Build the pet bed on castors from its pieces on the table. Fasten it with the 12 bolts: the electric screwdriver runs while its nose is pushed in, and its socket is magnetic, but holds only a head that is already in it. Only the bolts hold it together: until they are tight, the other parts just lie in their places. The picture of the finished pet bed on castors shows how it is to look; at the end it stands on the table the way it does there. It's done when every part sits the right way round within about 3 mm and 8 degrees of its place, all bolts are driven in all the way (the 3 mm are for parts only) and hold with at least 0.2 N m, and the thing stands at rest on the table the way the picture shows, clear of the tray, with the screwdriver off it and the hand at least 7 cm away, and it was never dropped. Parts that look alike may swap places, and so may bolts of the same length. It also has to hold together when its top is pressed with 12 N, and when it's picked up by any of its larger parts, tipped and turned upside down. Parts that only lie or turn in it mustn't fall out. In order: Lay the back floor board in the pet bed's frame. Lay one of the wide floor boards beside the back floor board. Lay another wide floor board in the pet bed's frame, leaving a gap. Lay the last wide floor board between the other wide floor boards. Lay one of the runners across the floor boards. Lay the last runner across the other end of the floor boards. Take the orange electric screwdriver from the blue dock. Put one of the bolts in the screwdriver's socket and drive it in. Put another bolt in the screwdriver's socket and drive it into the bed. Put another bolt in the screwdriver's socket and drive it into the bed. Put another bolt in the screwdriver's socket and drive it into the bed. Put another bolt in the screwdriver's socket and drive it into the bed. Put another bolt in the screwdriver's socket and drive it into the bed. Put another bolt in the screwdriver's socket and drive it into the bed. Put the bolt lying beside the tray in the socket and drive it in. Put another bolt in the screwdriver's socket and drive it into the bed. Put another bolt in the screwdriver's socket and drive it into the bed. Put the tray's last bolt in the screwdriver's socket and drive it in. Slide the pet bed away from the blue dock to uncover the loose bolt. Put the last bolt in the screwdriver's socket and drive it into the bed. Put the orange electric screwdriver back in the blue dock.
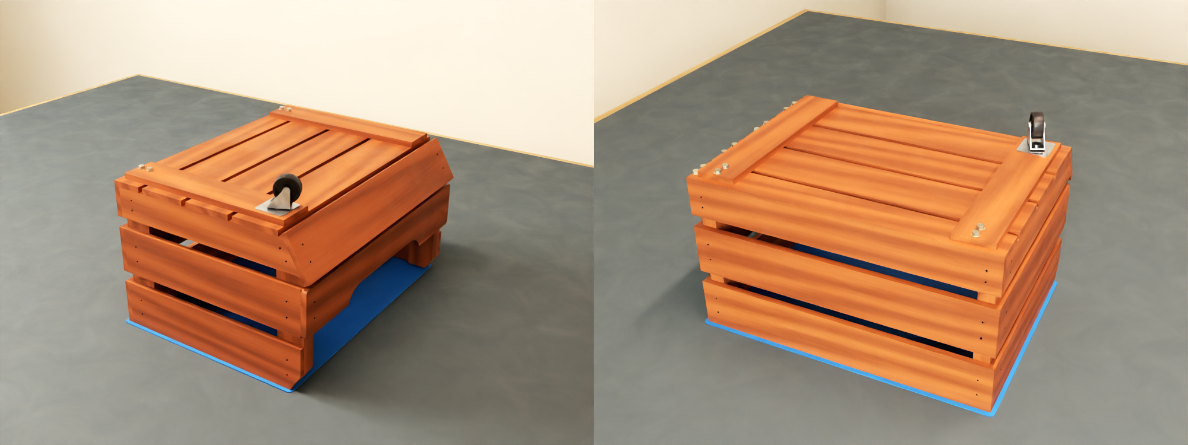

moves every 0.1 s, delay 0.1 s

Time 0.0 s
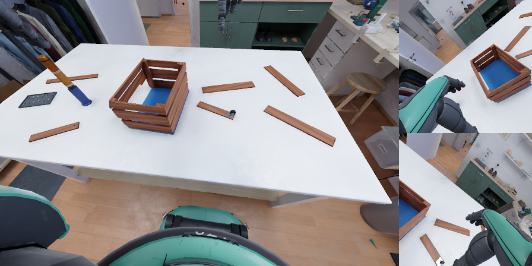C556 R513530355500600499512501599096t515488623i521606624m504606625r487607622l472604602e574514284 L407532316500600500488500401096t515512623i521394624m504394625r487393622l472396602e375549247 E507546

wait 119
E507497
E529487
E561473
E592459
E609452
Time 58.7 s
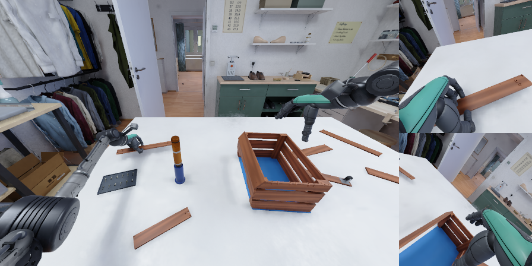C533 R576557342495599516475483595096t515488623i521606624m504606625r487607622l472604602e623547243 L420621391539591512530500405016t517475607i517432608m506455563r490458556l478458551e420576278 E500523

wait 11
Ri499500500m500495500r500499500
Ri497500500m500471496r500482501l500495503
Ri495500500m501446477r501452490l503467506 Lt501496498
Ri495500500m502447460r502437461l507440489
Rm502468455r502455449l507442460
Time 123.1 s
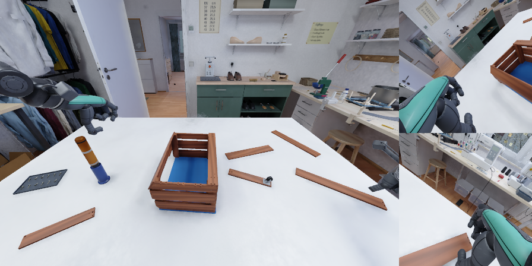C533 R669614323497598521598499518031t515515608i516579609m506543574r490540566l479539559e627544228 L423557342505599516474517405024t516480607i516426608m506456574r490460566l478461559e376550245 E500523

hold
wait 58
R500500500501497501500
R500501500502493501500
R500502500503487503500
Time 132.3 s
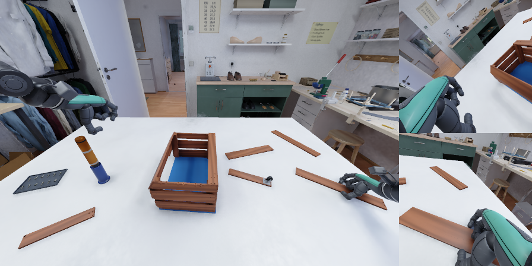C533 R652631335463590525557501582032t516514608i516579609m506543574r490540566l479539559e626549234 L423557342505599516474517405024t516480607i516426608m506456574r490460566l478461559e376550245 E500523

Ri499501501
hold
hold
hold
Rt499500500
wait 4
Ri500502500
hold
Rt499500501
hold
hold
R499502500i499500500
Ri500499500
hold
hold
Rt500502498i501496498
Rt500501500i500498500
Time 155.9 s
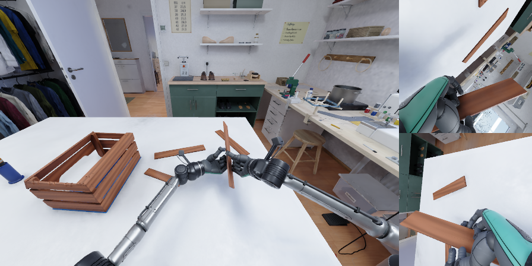C533 R530599352427513567549578538028t517518607i516576608m506545563r490543556l478541551e610577250 L531596356577441523451421463032t516485608i516421609m506456574r490460566l478461559e445602259 E500523

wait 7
Lt500498499i500503499
Lt500499500i500501500
Lt500497500i500503500m500500499r500500499l500500499
Lt500495500i500505499m500500497r500500497l501500497
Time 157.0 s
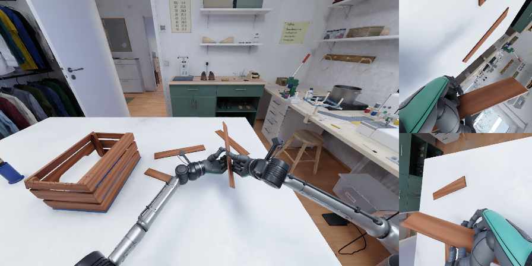C533 R530599352427513567549578538028t517518607i516577608m506545563r490543556l478541551e610577250 L531596356578441523451421463030t516484608i516422609m506456574r490460566l478461559e445602259 E500523

hold
R500500500 Lm500500497r500500497
Lt500496498i500503498m500500497r500500497l500500498
Lm500500497l500500498
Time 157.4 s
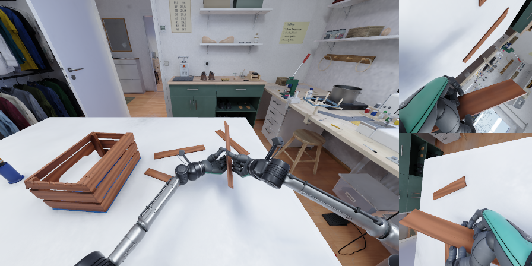C533 R530599352427513567549578538028t517518607i516576608m506545563r490543556l478541551e610577249 L531596356578441523451421463027t516482608i516424608m506456570r490460562l479460556e445602259 E500523

Lm500500497r500499497l500500498
Lm500500497l500499498
Li500504499
Lt501495499i501506499m500499498r500499498
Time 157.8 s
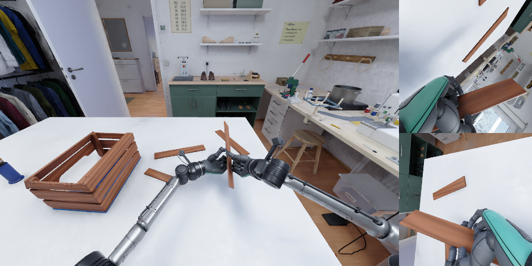C533 R530599352427513567549578538028t517518607i516576608m506545563r490543556l478541551e610577249 L531596356578441523451421463028t516482607i516423607m506456566r490459559l479459553e445602259 E500523

Lm500499498l500499498
Lm500499498r500499498
Lm500500498
Lt500494498r499499498
Lm500500499
Lr499499499
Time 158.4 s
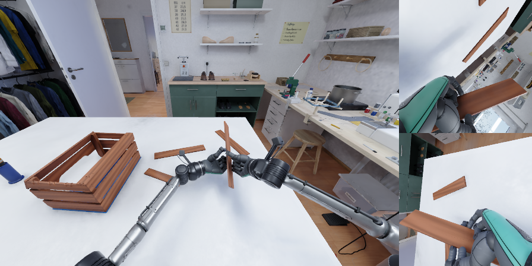C533 R530599352427513567549578538028t517518607i516576608m506545563r490543556l478541551e610577250 L531596356577441523451421463028t516482607i516423608m506455563r490458556l478459552e445602259 E500523

Rt499505499i500494498 Ll500500499
Rt500502499i500497499
Rt500499500i500501500
Rt500499500
Rt500498501i500502501
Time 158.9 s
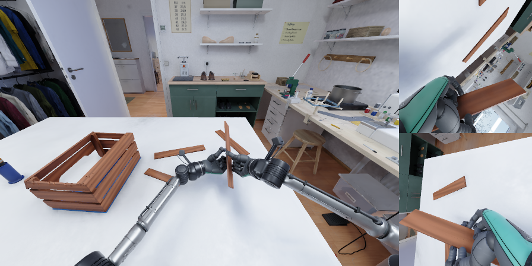C533 R530599352427513567549578538028t517518607i516577607m506545563r490543556l478541551e610577250 L531596356578441523451421463028t516482607i516423608m506455563r489457556l478459551e445602259 E500523

Rt500497501i500503502
Rt500498501
hold
hold
Ri499499500m500499504r500498503l500499501e498505498
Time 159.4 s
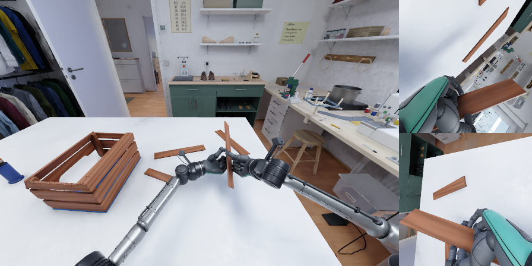C533 R530599352427513567549578539033t516515608i516580609m506545563r490543556l478541551e610577250 L531596356577441523451421463028t516481607i516423608m506455563r489457556l478459551e445602259 E500523

Rt499500500m500498507r500498506l501498505
R501499499m500498508r500498506l500499504e497506497
R502498499m500500505r500500504l500499503 Le497499501
R505497498r500500502l500500502e500504495
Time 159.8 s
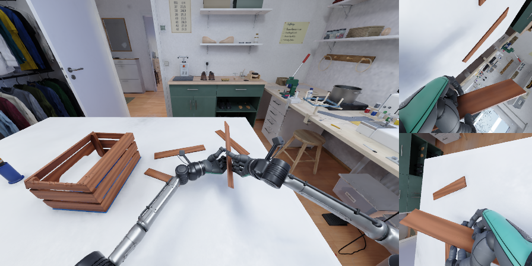C533 R530599352427513567549578538031t516515608i515579609m506543571r490540562l478540555e609579248 L531596356577441523451421463028t516481607i516423608m506455563r489457556l478459551e445602259 E500523

R509495498r500500502
R515492496m500500501r500500502e506499489
R519489495m500500502r500500502l500500502e508497486
R518491495r500500502
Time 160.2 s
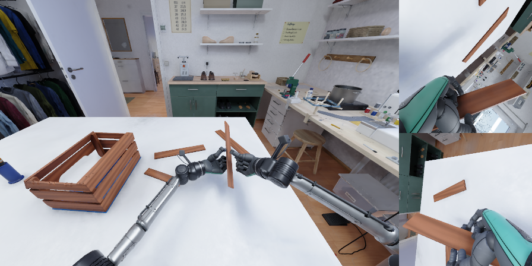C533 R536596351427513567549578538031t516515608i515579609m506544573r490541564l478540557e611579244 L531596356577441523451421463028t516481607i516423608m506455563r489457556l478459551e444602259 E500523

R513493497l501499503e505498491 Li501507498
R507497498m500500501
R502499499
hold
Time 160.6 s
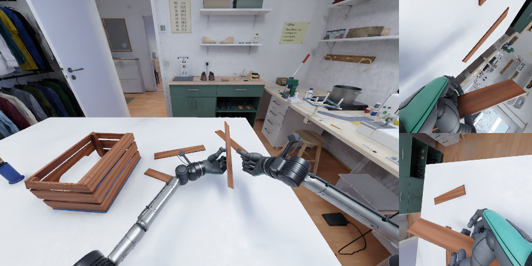C533 R540594350427513567549578539031t516515608i515579609m506544574r490540566l479539560e613578241 L531597356577441523451421463028t516481607i516423608m506455563r489457556l478459551e444602259 E500523

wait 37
R500499500
R502498502501499498500 L496496499500499502500
R504495505502496495500 L489491499499499505500
R508491509503492489500 L477482499499498509500
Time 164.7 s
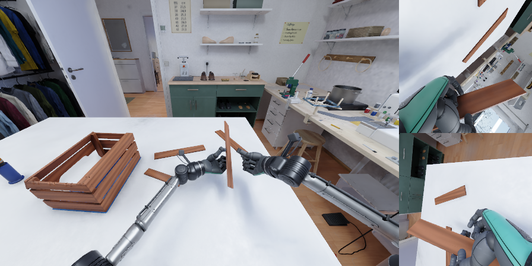C533 R540594351425514565550576541031t516515608i515579609m506544574r490540566l479539560e613577242 L530595356579444524454419463028t516481607i516423608m506455563r489457556l478459551e441601259 E500523

R512487514504488484500 L468474498499497513500
R515484518505485482500 L462469497499496516500
R516483519505484480500 L460468496499496517500
R516482518505484480500 L459467497498496517500
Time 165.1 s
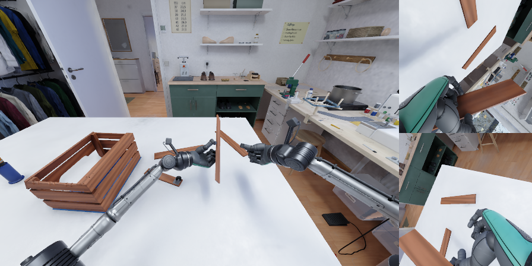C533 R546588357419530551558559556031t516515608i515579609m506544574r490540566l479539560e615570247 L515584355588462530474411462027t516481607i516423608m506455563r489457556l478459551e419594262 E500523

R516483516505484480500 L459467497498496517500
R516482512506484479500 L459467497498496517500
R515482507506483479500 L459468497499496518500
R514481503506483479500 L458471497499496519500
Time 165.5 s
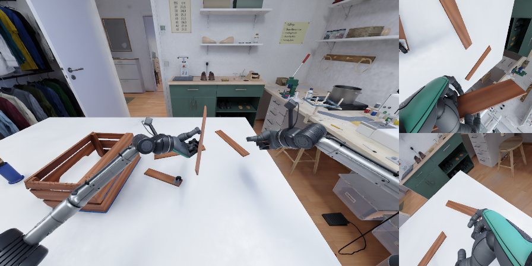C533 R552582362421550535556537574031t516515608i515579609m506544574r490540566l479539560e615565251 L498572354592486536500407464027t516481607i516423608m506455563r489457556l478459551e405583264 E500523

R514481500506484479500 L456475497498496519500e474469503
R514482498506484479500 L453481497498496520500
R515483498506483479500 L452485497498496521500
R514482497506483480500 L451488497498496522500
